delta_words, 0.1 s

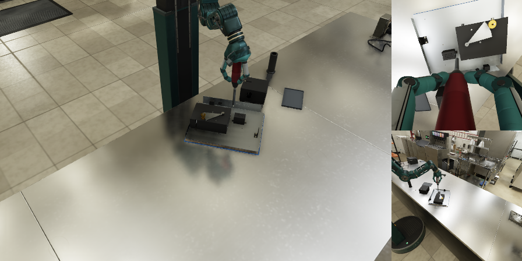R 155 691 1014, 2 100 -1, -58 2 82, 28, tips 0 -23 151, 20 11 152, -19 11 151. Base. Camera 932, 0 69 72, 100 0 0

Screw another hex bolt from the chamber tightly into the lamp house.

R down 14 near 1 tipaway 0 close 15t499526486i480477485m524474479 B500500500
